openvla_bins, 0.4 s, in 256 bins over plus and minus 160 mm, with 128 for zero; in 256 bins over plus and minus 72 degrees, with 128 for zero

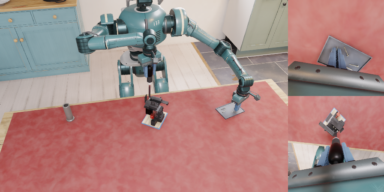R 29 -118 1209, 1 73 68, -87 35 -36, 34. L 565 75 1405, 2 75 66, -77 44 -46, 3. Base. Camera 1029, -1 -74 -68

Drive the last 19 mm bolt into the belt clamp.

128 131 131 128 128 128 0 128 128 128 128 128 128 14 128 128 128
